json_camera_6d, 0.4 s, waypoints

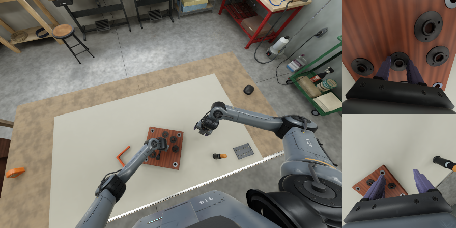R 210 119 802, -1 36 93, 84 50 -19, 77. L -65 273 946, -2 35 94, -88 -45 15, 43. Base. Camera 1023, 0 -36 -93
{"right": {"position": [0.210, 0.119, 0.802], "rotation": [0.538, -0.785, 0.308, 0.843, 0.504, -0.188], "gripper": 0.077}, "left": {"position": [-0.065, 0.273, 0.946], "rotation": [-0.474, 0.821, -0.317, -0.880, -0.451, 0.149], "gripper": 0.043}, "base": [0.000, 0.000, 0.000]}

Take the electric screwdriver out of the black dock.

{"right": {"position": [0.210, 0.119, 0.802], "rotation": [0.538, -0.785, 0.308, 0.843, 0.504, -0.188], "gripper": 0.077}, "left": {"position": [-0.065, 0.270, 0.942], "rotation": [-0.473, 0.822, -0.317, -0.881, -0.450, 0.148], "gripper": 0.044}, "base": [0.000, 0.000, 0.000]}
